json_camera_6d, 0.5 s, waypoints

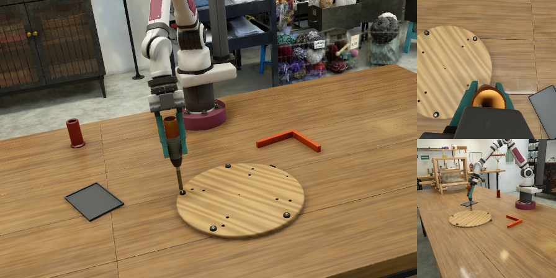R -78 28 1074, 17 98 5, -98 18 -11, 32. Camera 634, -10 -89 -45
{"arm": {"position": [-0.078, 0.028, 1.074], "rotation": [0.122, 0.033, -0.992, -0.977, 0.178, -0.114], "gripper": 0.032}}

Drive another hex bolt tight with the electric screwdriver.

{"arm": {"position": [-0.079, 0.025, 1.072], "rotation": [0.121, 0.033, -0.992, -0.977, 0.179, -0.113], "gripper": 0.000}}
